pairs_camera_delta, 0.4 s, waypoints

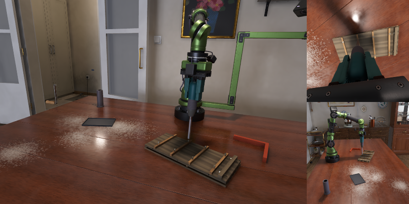R 144 -23 674, -5 96 26, 76 21 -62, 34. Camera 371, 3 -96 -27

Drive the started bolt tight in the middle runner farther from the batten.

position x=+0 y=+5 z=+1 grip=-10
